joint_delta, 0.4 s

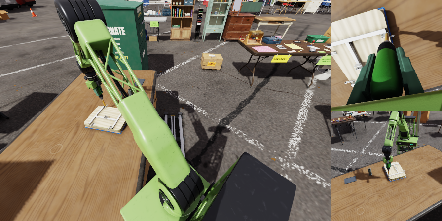R joints 3 45 89 1 46 -37, 942 -40 175, 0 0 -100, 56 -83 0, 33. Torso joints 626. Base. Camera -1 138 790, 51 -49 -71, -70 -72 0

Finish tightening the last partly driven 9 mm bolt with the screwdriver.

R501504503501494498468
